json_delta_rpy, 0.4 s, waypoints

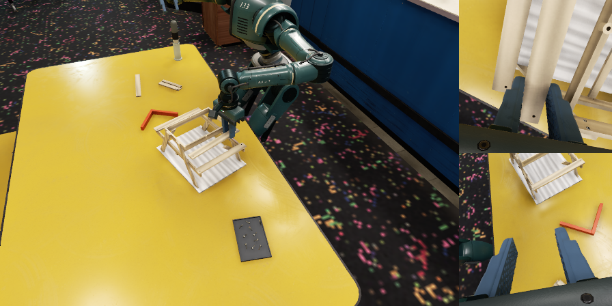R 410 -49 415, 1 71 -71, 100 -1 0, 42. L 363 496 162, -1 0 -100, 35 -94 -1, 24. Base. Camera 667 1276 885, -26 -66 -70, -93 37 0

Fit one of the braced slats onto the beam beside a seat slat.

{"right": {"position": {"x": 0.2, "y": -0.2, "z": -0.2}}, "left": {"position": {"x": -0.4, "y": -0.4, "z": -7.2}, "rotation": {"roll": -0.2, "pitch": -0.3, "yaw": 0.0}, "grip": 0.00}, "base": {"forward": 0.1, "left": -0.1, "turn_left": 0.0}}
